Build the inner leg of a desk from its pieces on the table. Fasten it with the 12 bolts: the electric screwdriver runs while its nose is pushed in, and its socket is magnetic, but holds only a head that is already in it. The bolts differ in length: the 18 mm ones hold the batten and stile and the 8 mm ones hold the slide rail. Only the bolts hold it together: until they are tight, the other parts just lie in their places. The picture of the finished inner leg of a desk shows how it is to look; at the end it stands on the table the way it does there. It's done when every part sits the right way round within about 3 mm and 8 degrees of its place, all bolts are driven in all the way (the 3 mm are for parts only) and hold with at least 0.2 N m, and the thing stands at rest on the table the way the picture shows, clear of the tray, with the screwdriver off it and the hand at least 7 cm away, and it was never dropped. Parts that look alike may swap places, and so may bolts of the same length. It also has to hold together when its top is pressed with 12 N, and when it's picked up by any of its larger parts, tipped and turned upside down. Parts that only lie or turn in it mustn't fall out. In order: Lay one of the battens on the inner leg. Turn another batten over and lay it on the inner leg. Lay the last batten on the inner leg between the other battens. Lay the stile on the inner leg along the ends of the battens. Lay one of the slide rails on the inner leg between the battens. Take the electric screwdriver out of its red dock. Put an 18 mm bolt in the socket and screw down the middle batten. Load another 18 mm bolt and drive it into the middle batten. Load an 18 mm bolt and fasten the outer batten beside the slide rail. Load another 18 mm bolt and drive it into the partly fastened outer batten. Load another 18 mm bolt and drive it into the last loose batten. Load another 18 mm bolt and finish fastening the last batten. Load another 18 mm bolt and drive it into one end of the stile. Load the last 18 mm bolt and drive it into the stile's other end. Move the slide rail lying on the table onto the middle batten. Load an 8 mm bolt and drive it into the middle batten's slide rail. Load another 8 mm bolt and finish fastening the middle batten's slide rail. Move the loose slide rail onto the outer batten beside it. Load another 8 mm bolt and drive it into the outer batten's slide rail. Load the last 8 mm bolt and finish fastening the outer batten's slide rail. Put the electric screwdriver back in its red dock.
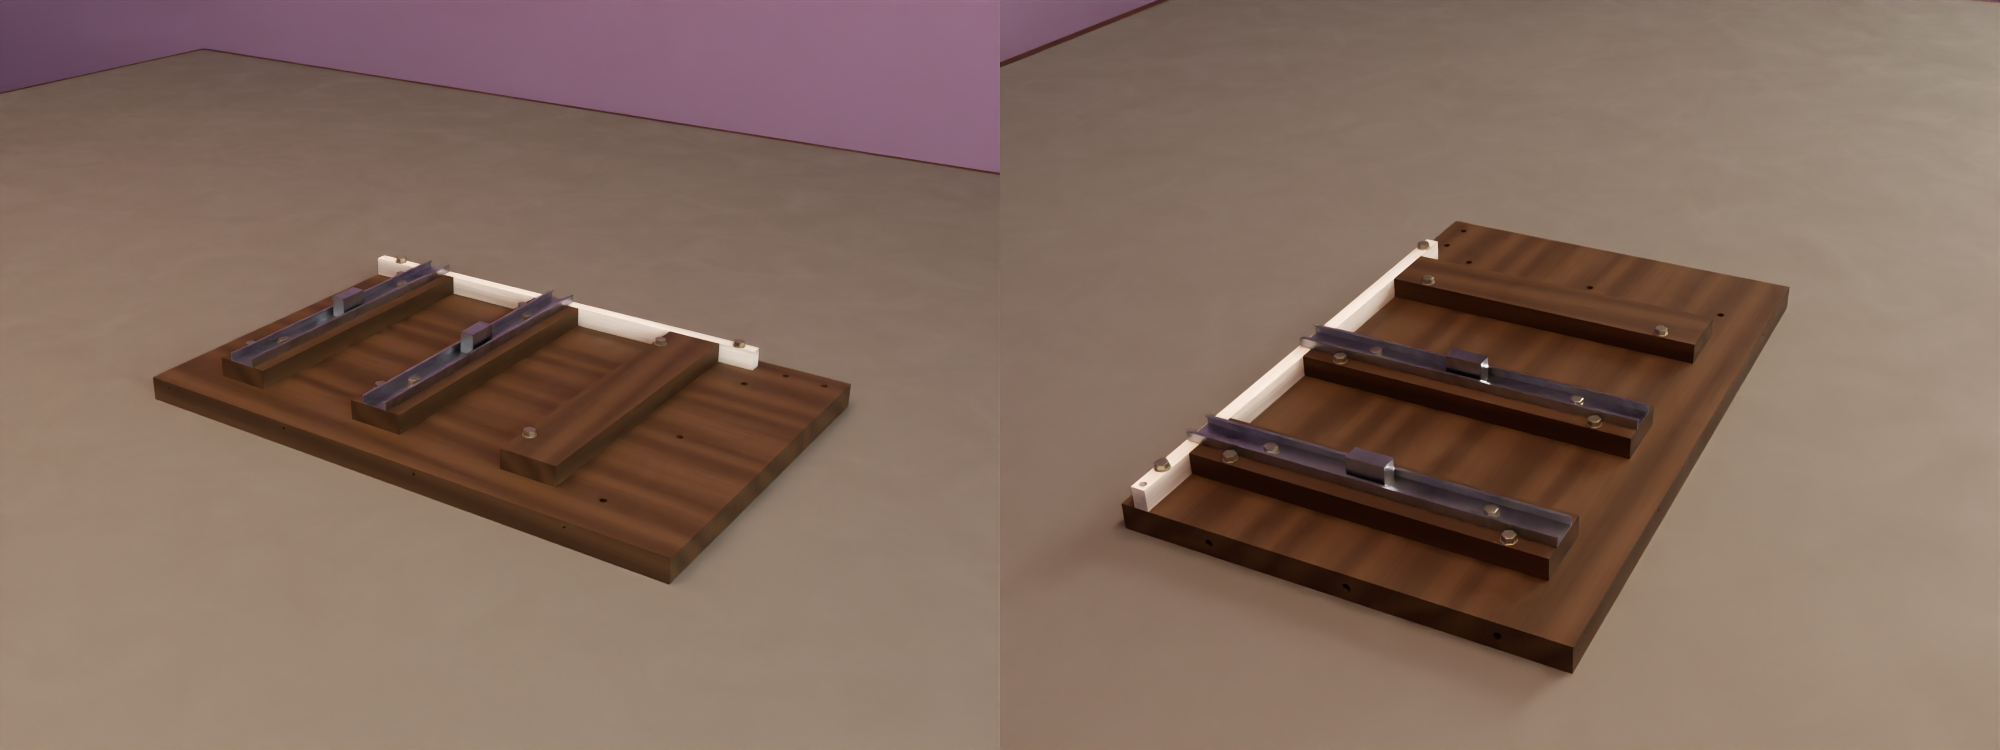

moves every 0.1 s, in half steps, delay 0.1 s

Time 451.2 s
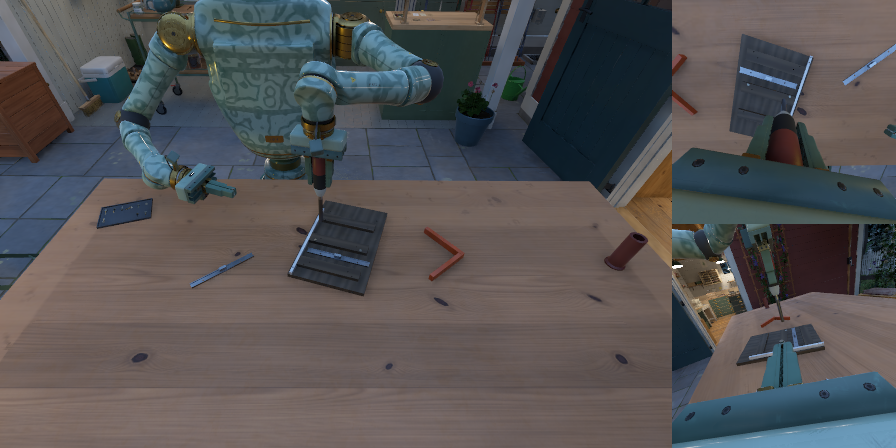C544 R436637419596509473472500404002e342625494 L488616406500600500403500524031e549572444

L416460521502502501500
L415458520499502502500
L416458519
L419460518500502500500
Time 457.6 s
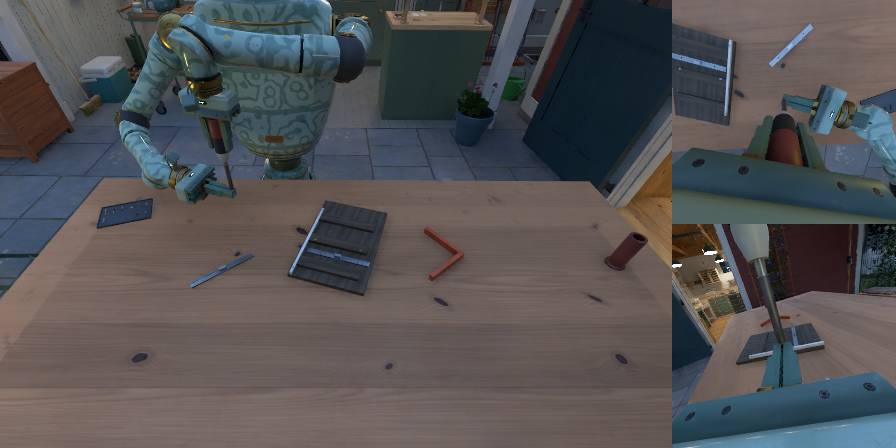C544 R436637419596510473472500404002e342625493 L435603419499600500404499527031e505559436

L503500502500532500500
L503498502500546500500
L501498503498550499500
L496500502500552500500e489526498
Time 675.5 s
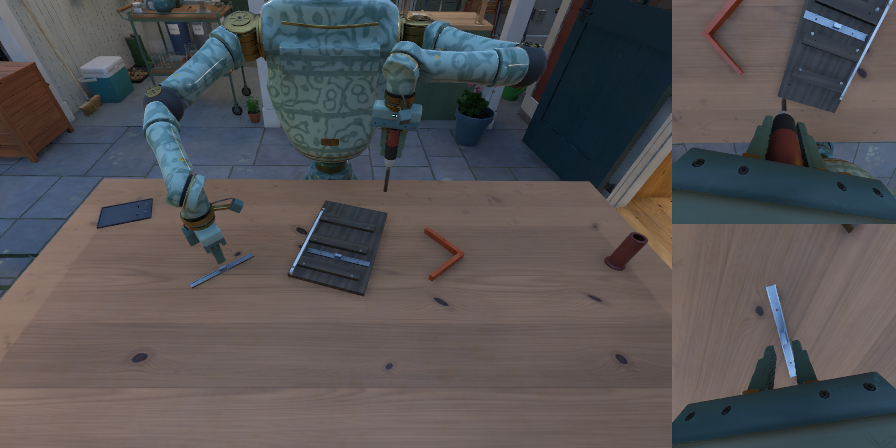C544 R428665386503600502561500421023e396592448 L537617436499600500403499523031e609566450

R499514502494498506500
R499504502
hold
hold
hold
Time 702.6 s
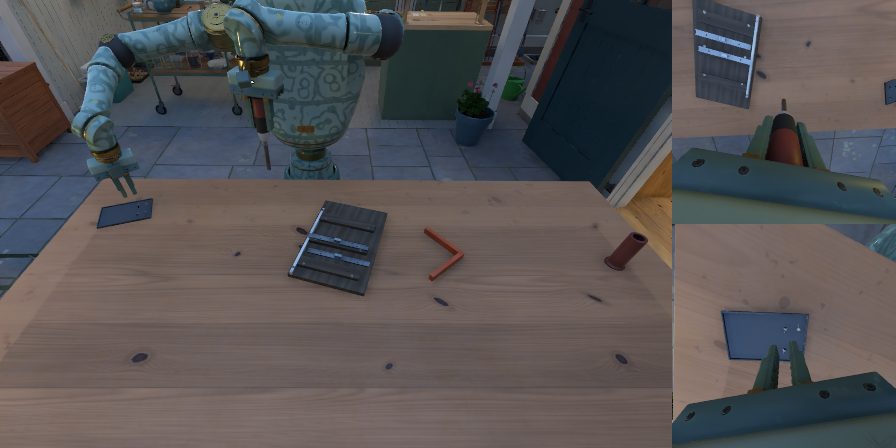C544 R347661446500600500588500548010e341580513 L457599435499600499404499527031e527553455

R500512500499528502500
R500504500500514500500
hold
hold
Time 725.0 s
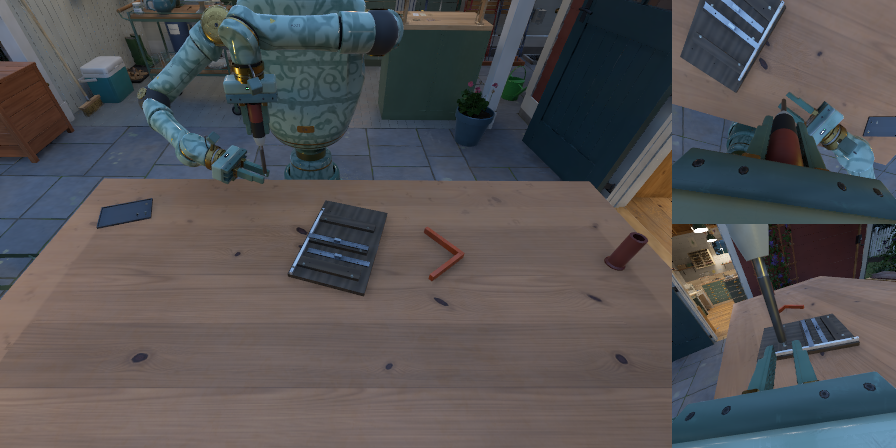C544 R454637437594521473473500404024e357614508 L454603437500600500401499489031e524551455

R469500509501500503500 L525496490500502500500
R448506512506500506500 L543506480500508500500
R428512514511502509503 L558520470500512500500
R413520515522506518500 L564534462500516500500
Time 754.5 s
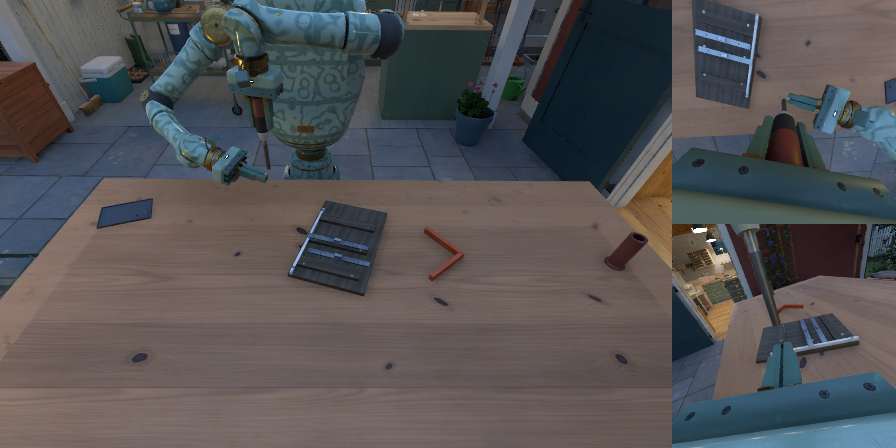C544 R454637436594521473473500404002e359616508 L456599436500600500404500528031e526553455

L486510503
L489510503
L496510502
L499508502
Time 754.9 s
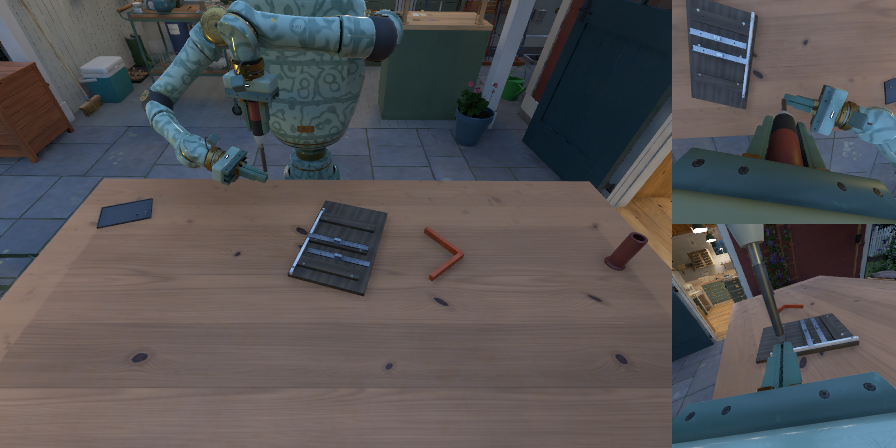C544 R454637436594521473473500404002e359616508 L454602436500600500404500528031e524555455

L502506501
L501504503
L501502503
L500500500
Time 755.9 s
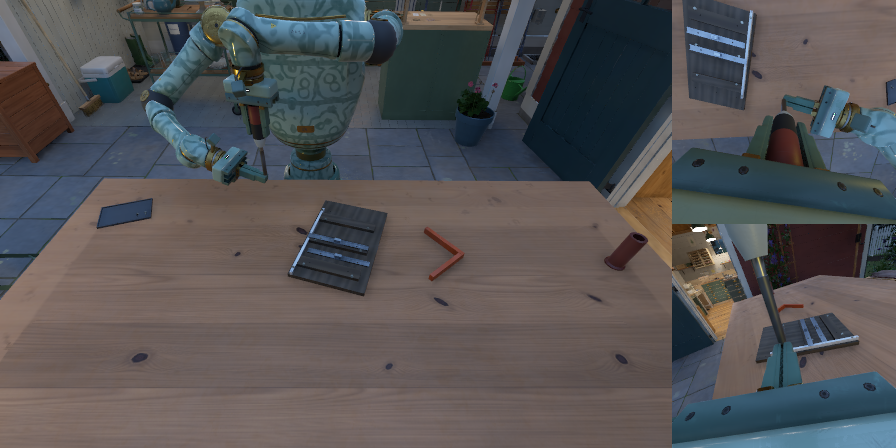C544 R454638436594522473473500404002e359616508 L454603436500600500404500528031e524556455

L501500503500526500500
L500498504502544501500
L497500501502550501500
L497500498502550501500
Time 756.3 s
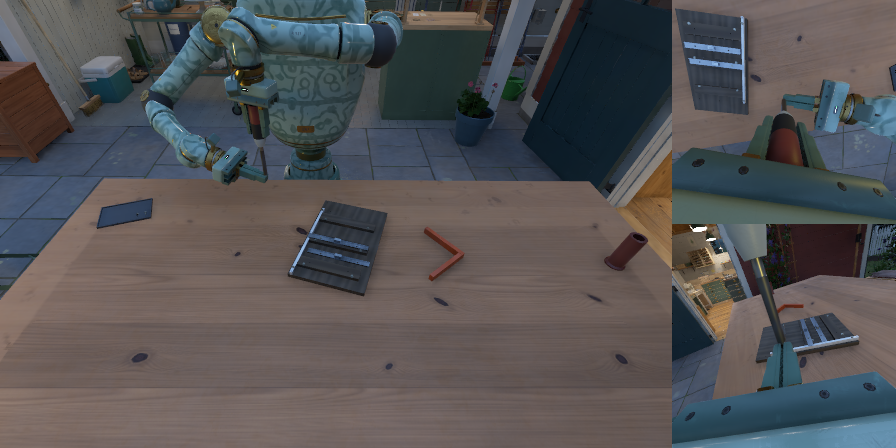C544 R454637436594522473473500404002e359616508 L454603436500600500413500549031e523559454

L499500497501550503500
L501500498499550502500
L504500500499550502500
L503500502499532502500
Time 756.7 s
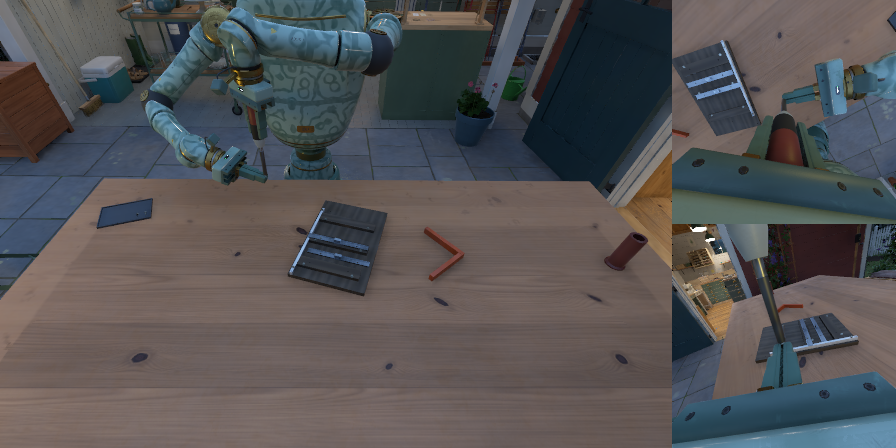C544 R454638436594522473472500404002e359616508 L454604436500600501437499578031e523563454

L501500503499488502500
L498500503498450499500
L496498502498432499500
L497500501500426500500
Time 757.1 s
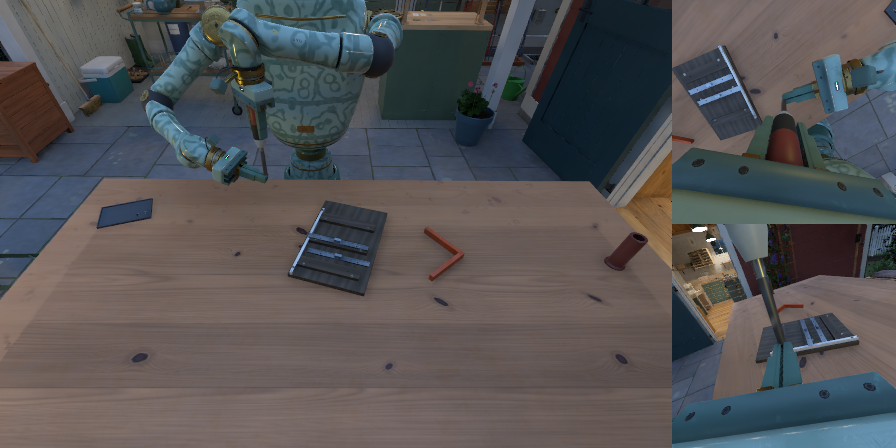C544 R454638436594522473473500404001e359616508 L454604436500600500426500568031e523560454

L501500498499426502500
L503500499499426502500
L504500500499426502500
L502500501497426501500
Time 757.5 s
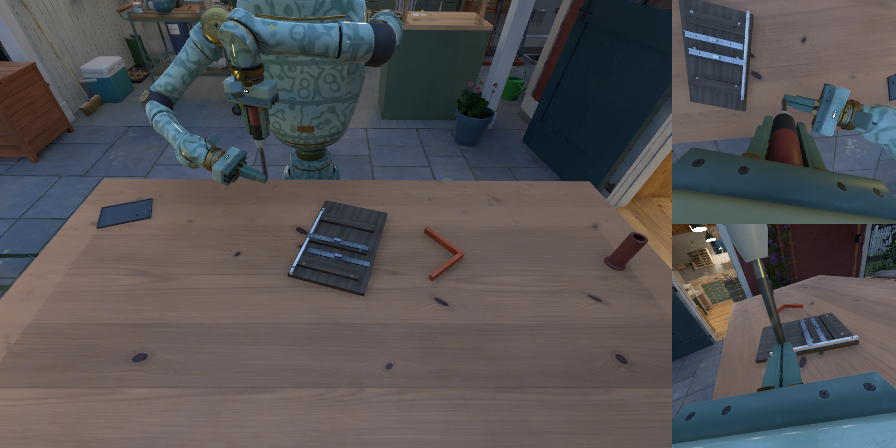C544 R454638436594522473472500404001e359616508 L454604436499600501402499518031e524554455

L501498503498428499500
L500498504498442499500
L499500502500476500500
L500502500500510500500
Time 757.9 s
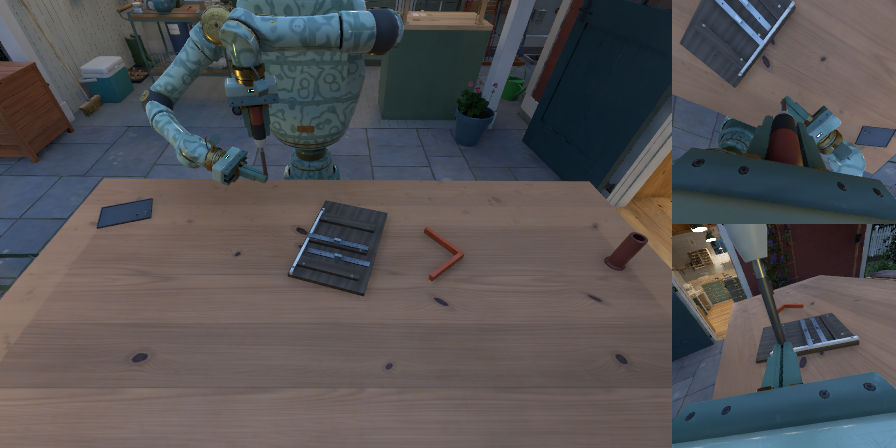C544 R454638436594522473473500404002e359616508 L454604436500600500404500472031e524550456

L500500500500528500500
L500496500499530502500
R499496502 L500496500499518502500
hold
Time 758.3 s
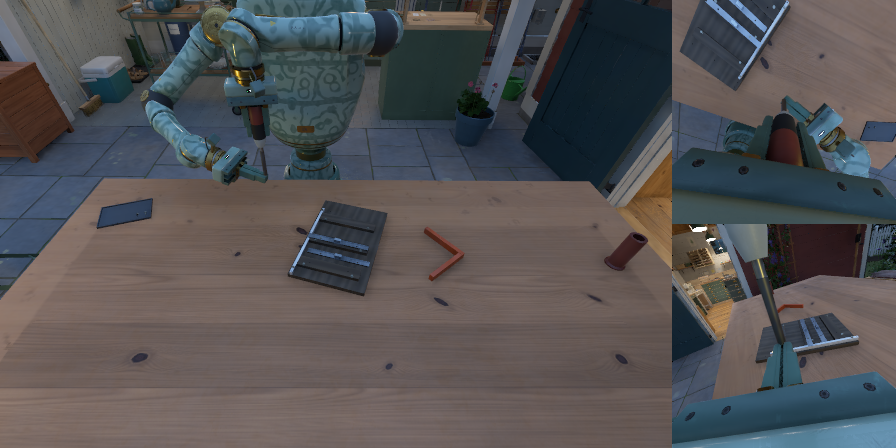C544 R454637436594522473473500404002e359616508 L454603436499600500401499488031e524552455

hold
hold
L500500500498500499500
L500498500
L500496500
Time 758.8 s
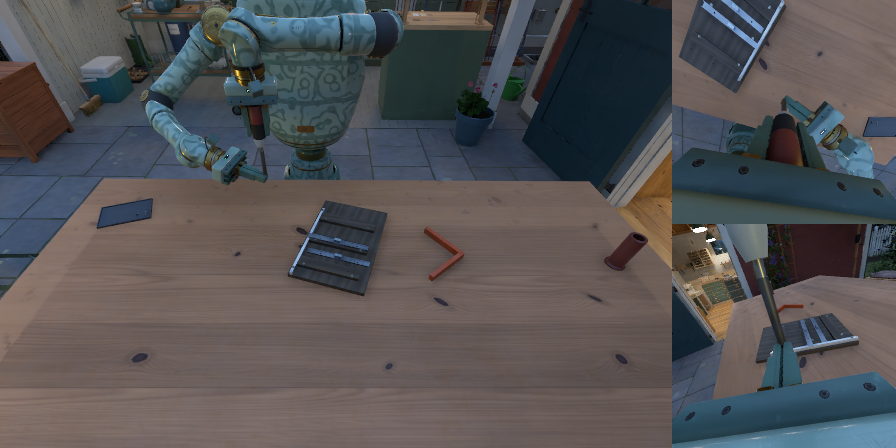C544 R454637436594522473472500404002e359616508 L454604436499600500401499489031e524552455

L500494500
hold
hold
hold
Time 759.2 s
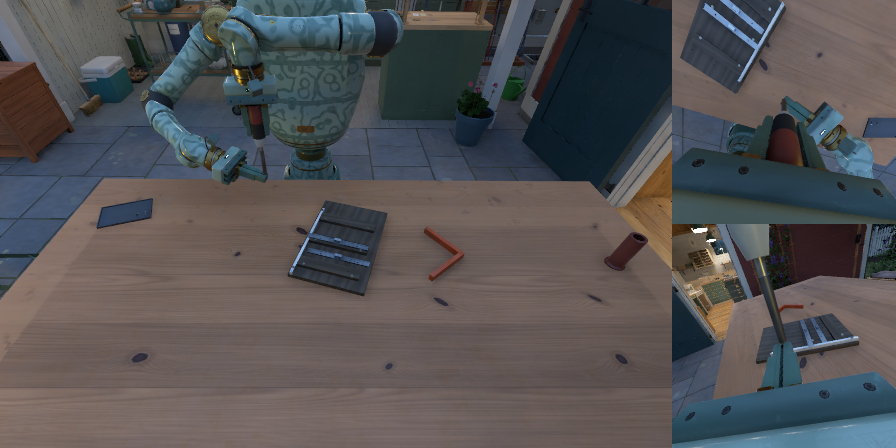C544 R454637436594521473473500404002e359616508 L454603436500600500401500489031e524552455

hold
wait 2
L500500504500490500500
L500502507500480500500
L500500504500476500500
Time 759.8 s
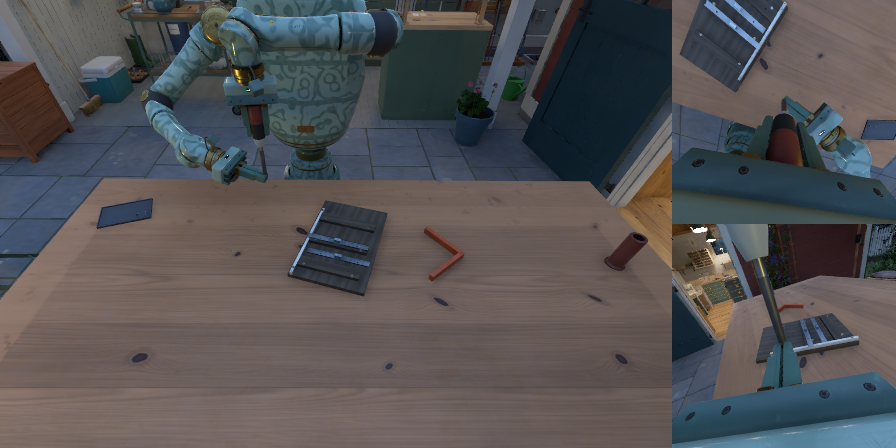C544 R454638436594522473473500404002e359616508 L454604436500600500402500482031e524551455

L498498499500476500500
L499498497500474500500
L502498497499474502500
L506498499499474502500
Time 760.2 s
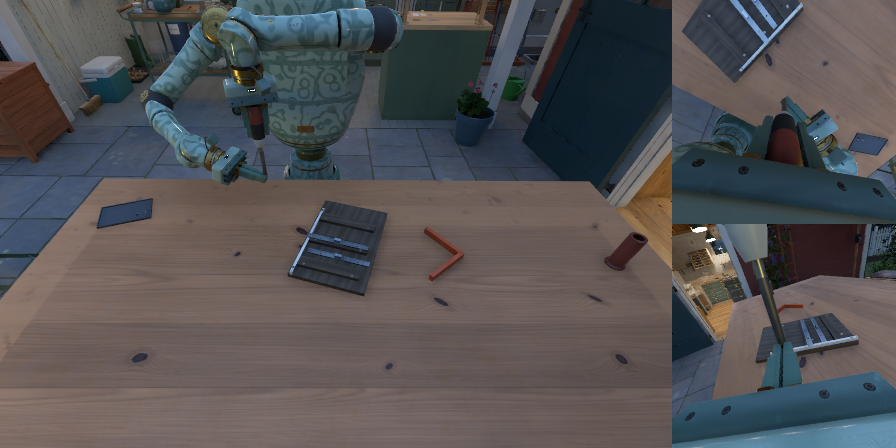C544 R454637436594522473472500404002e359616508 L454604436500600500407500464031e523549456

L507498504497478501500
L501500506498510499500
L498500503499546497500
L496500500500564500500
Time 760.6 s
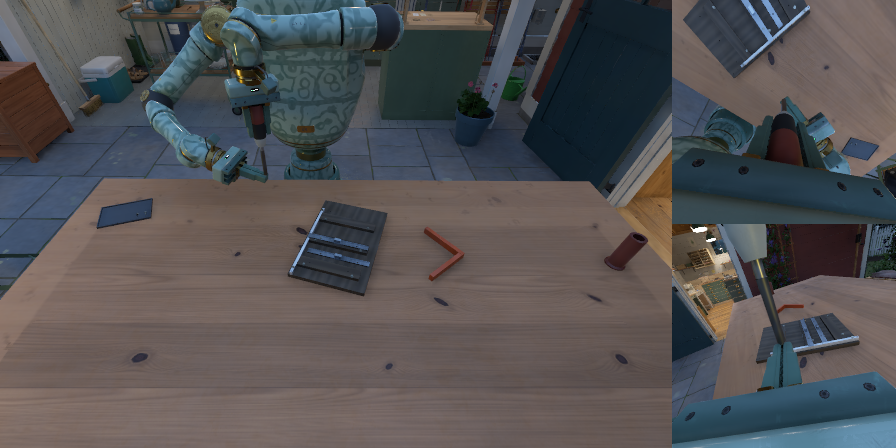C544 R454637437594522473473500404002e359616508 L454604436500600500404499470031e524550456

L498500499500572500500
L498500499500574500500
L501500498500574500500
L502498501499574502500
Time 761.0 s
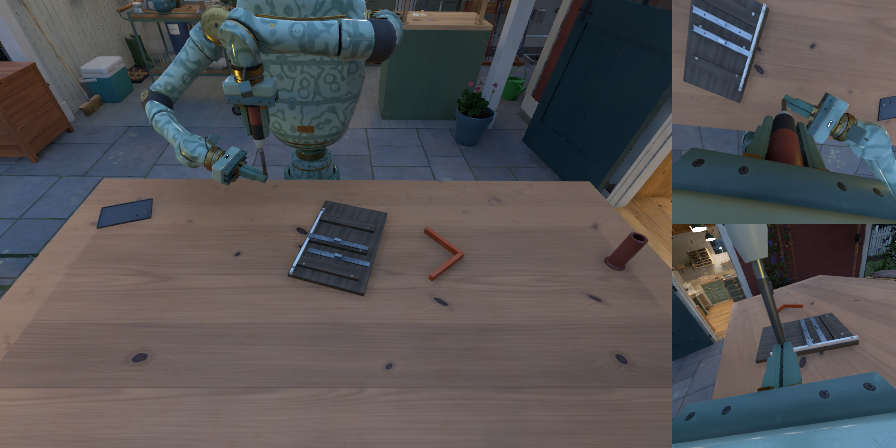C544 R454637436594522473472500404002e359616508 L454604436500600500403500525031e523557454

L503498502499574502500
L502498504500572500500
L500498504500568500500
L498500503500538500500
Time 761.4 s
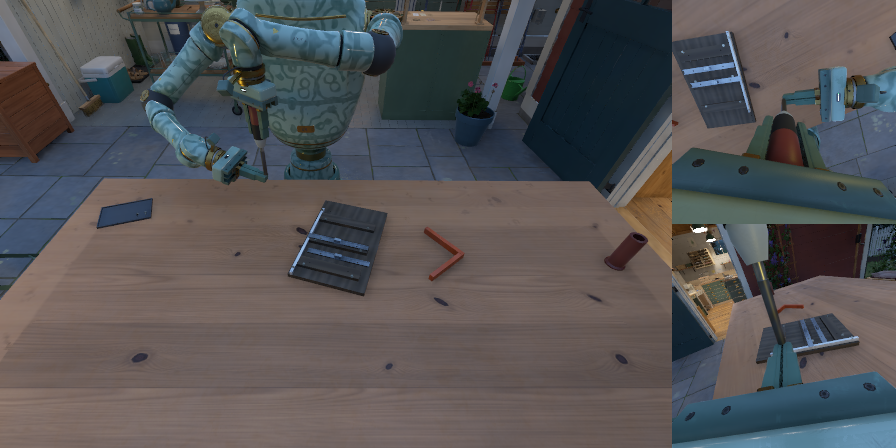C544 R454637436594521473473500404001e359616508 L454604436499600500430499571031e523563454

L499500502500502500500
L500498500500478500500
L500496500500468500500
L499494502500478500500
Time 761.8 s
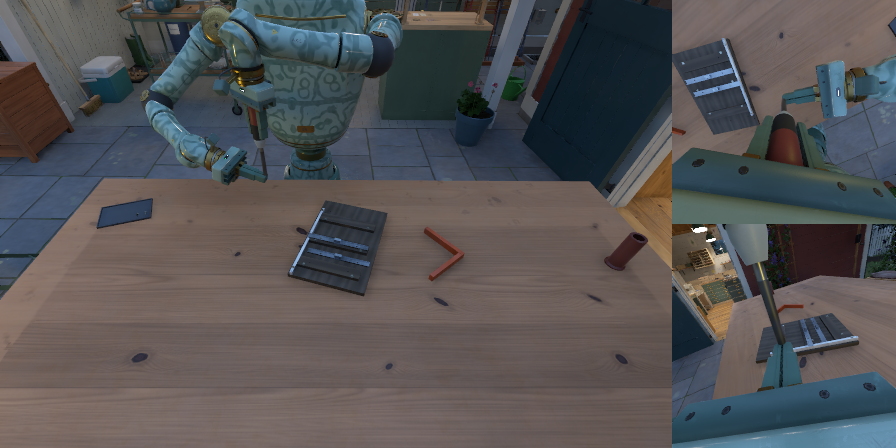C544 R454637436594521473473500404001e359616508 L454604436499600500423499564031e523562454

L501496503500492500500
L501496503
hold
hold
hold
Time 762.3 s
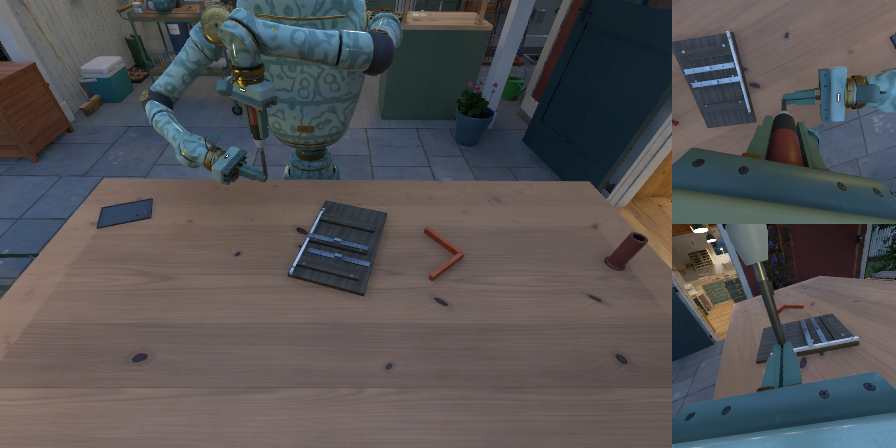C544 R454637436594521473473500404002e359616508 L454604436499600500421500562031e523561454

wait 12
R502500501500500500522
hold
hold
hold
R499498502
R490498505 L511496497
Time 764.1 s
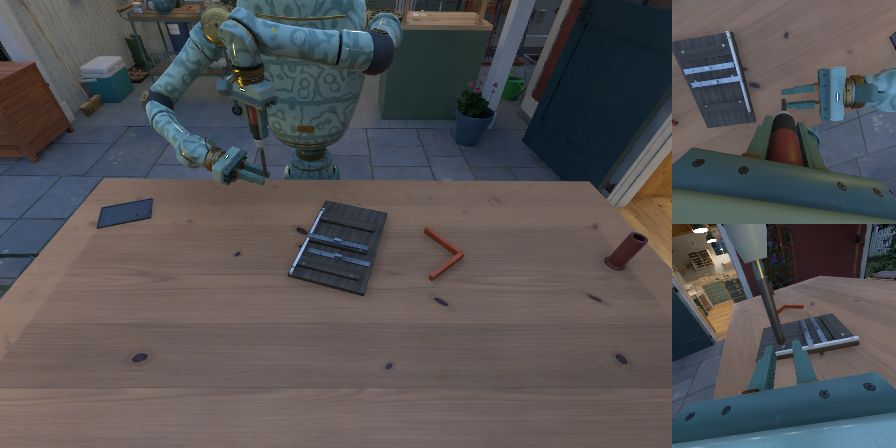C544 R454637436594521473473500404024e359616508 L454604436499600500421499562031e523561454

R476498509499500502500 L526494492500498500500
R454500509502500508500 L544500482500494500500
R435500510504500517500 L562510472500492500500
R431500505509498531500 L575522466500490500500
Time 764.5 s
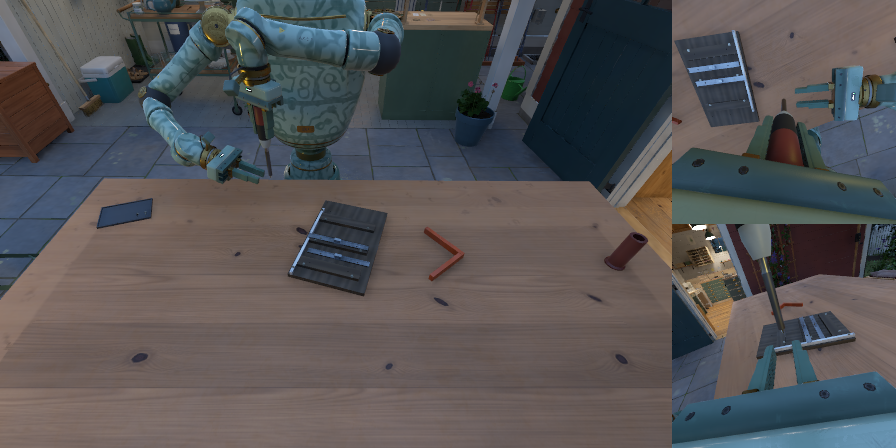C544 R447637438593525473472500404024e353610512 L460604433499600500419499559031e531562453

R437498499512498545500 L582530461500486500500
R439496493517500557500 L583534460500484500500
R436496489517500564500 L580534462500486500500
R433494487518500565500 L574534463501486498500
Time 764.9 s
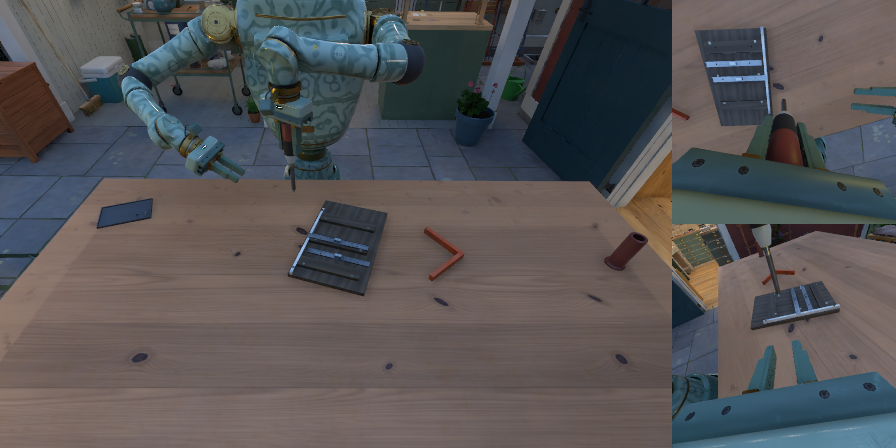C544 R432637438578559478473500404024e346594506 L478611425499600500414499551031e546568453

R432492489518500565500 L572534462501486498500
R434492490517500564500 L571534461500486500500
R436490489518500563500 L571536461500486500500
R435488491518500563500 L576536460498486499500
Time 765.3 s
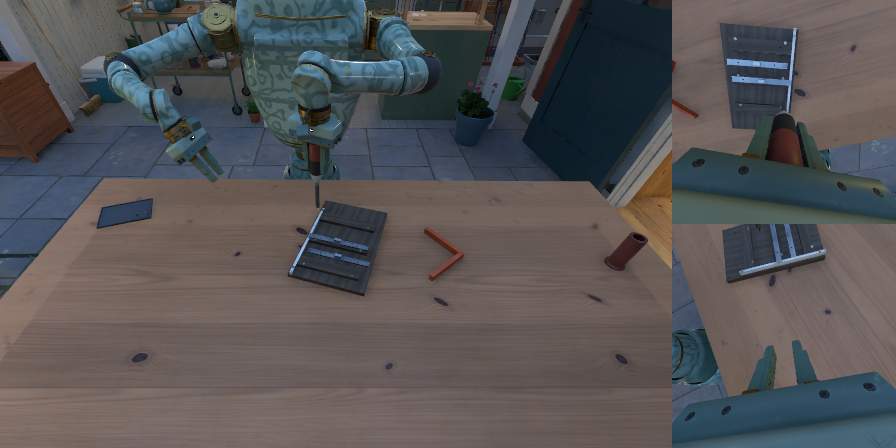C544 R417636435542590488473500404024e349586496 L493619416499600500409499542031e555574455

R434486492518498563500 L581536456498484499500
R449486495513500551500 L577534458500486500500
R470490496510500534500 L570532463500488500500
R487494499506498518500 L552522473498490499500
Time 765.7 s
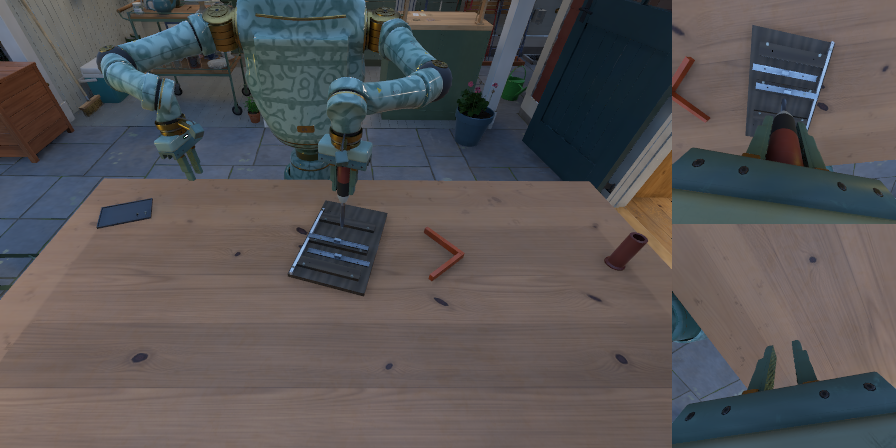C544 R405633433505600499472500404024e353579486 L510628406499600501405499532031e562580458

R494498501 L534512483498492499500
L517504492
hold
hold
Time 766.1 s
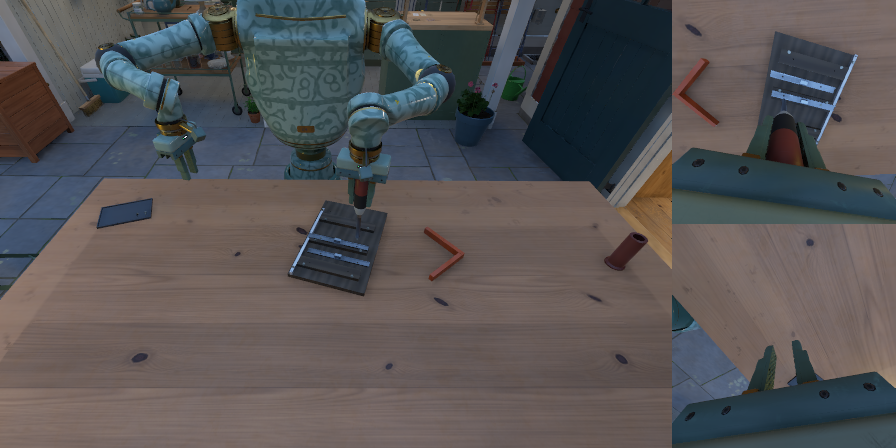C544 R404633433500600500473500404024e354578485 L517631403499600500404500527031e564581458

hold
hold
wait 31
L500502500
L501512498
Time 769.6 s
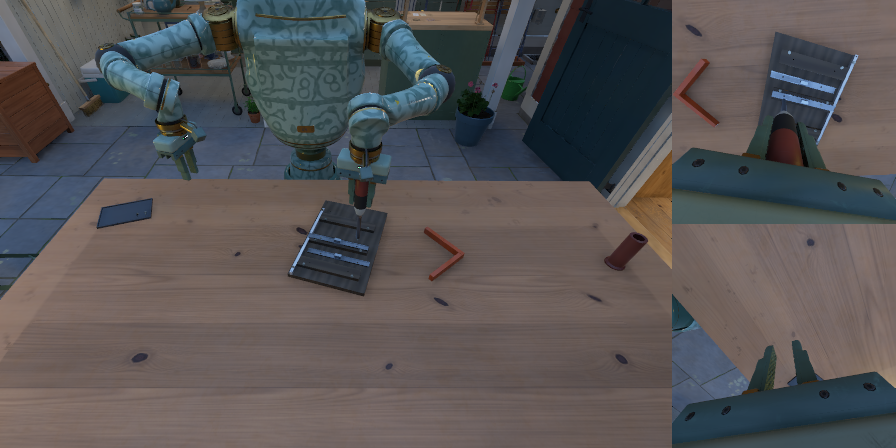C544 R404633433500600500473500404024e354578485 L517631403500600500404500527031e563581458

L499522497e497506501
L497524498
L498516499
L500508500
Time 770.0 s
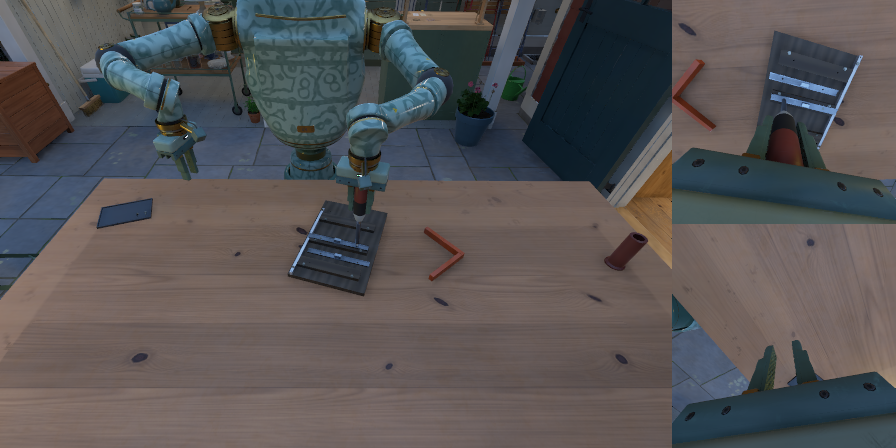C544 R404633433500600500473500404024e354578485 L516636402500600500404500527031e562583458

L499504502
L501502503
L501500503
L501500503
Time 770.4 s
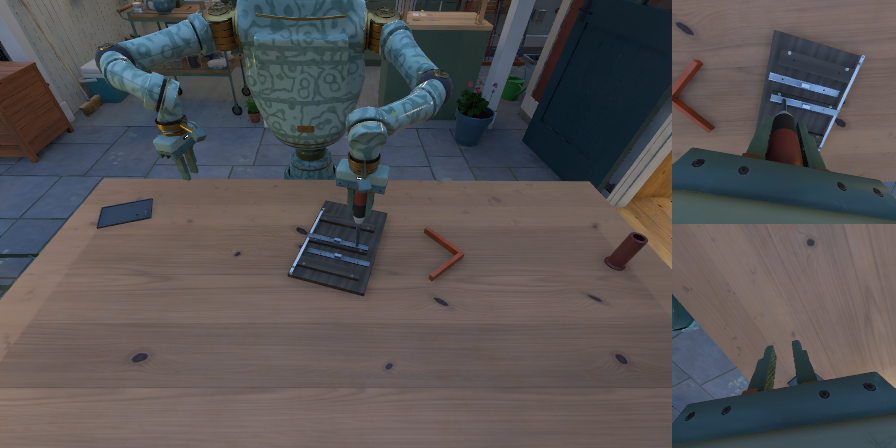C544 R404633433500600500473500404024e354578485 L516637402500600500404500527031e562584458

L499500502
hold
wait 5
L501498503
L501500503
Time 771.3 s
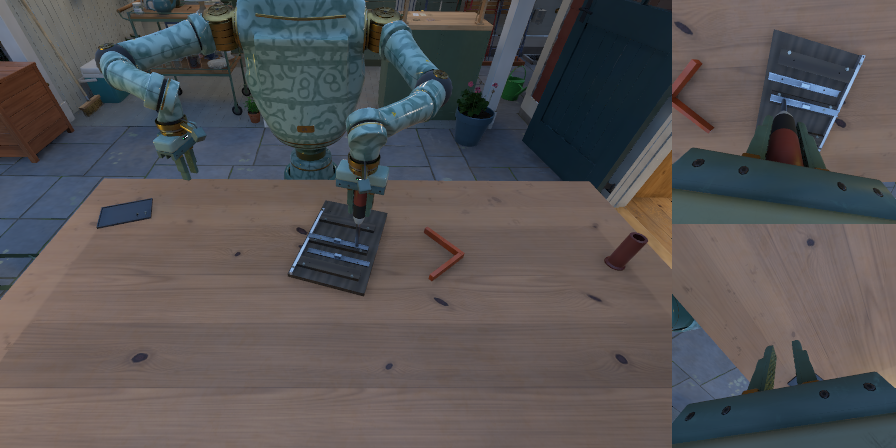C544 R404633433500600500473500404024e354578485 L516638402500600500404500527031e562584459

L501502503
L500502500
L500504500
hold
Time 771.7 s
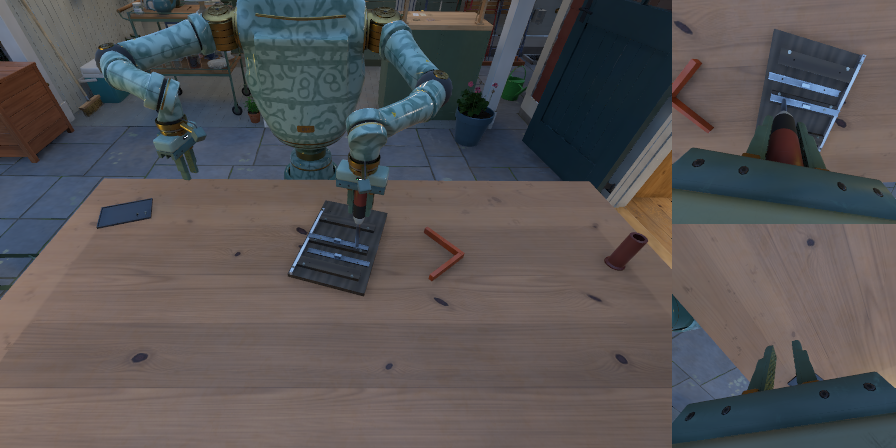C544 R404633433500600500473500404024e354578485 L516638402500600500404500527031e562584459

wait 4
L502504501
L501508503
L501510503
hold
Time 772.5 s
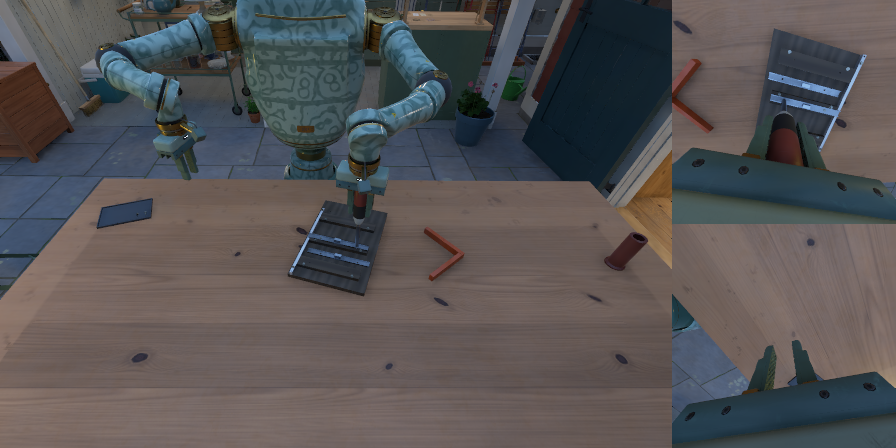C544 R404633433500600500473500404024e354578485 L516638402500600500404500527031e563585459

L500508500
hold
hold
hold
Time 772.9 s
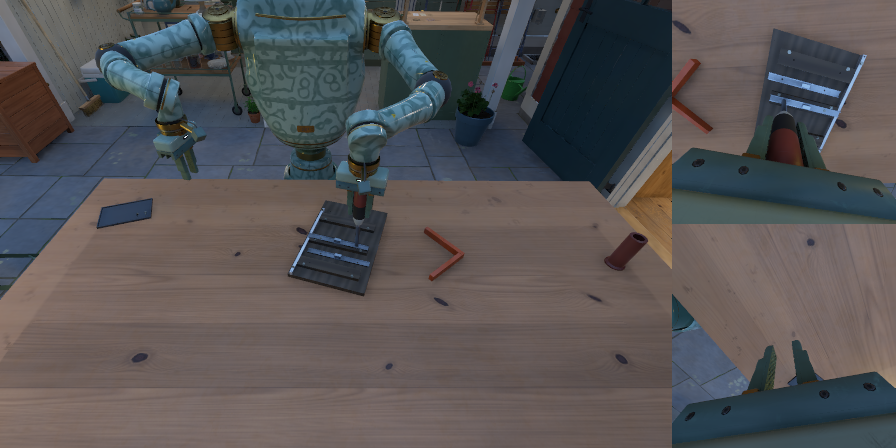C544 R404633433500600500473500404024e354578485 L516639402499600500404499527031e562585459

hold
L502508501
hold
L501510503
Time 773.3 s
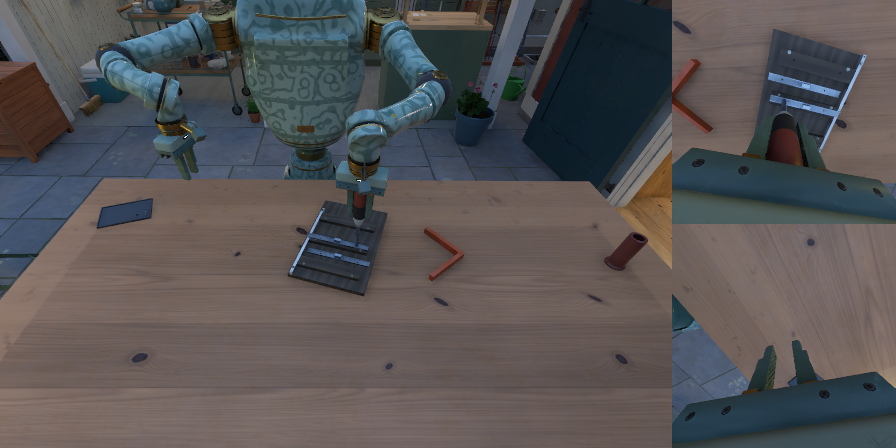C544 R404633433500600500473500404024e354578485 L516639402499600500404499527031e562585459

hold
L501510503
L501510503502500501500
hold
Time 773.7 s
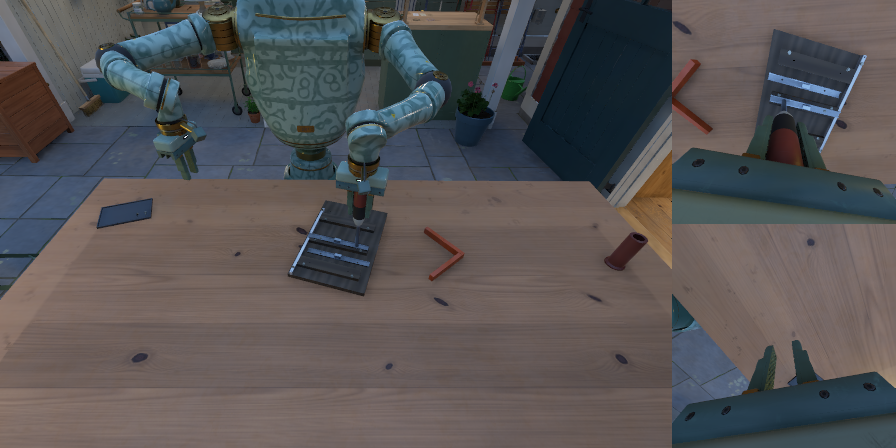C544 R404633433500600500473500404024e354578485 L516639402500600499404500527031e562585459

hold
L501512503
hold
hold
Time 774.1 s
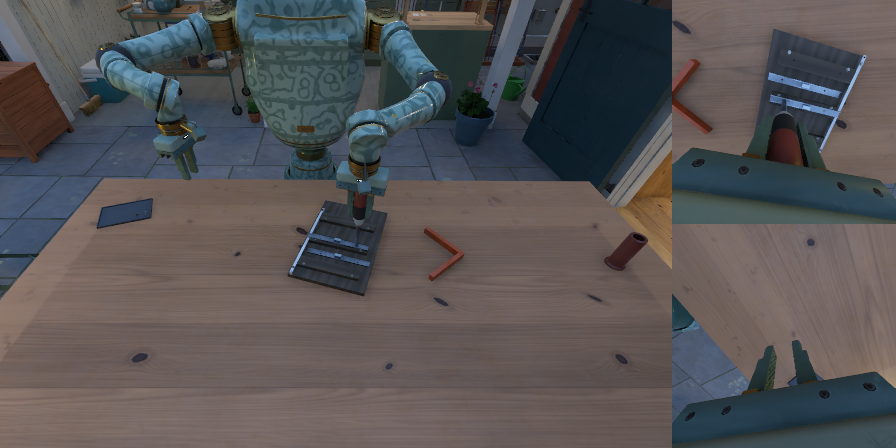C544 R404633433500600500473500404024e354578485 L516639402499600499404499527031e563585459

hold
L499508502
L499502502
L499496502
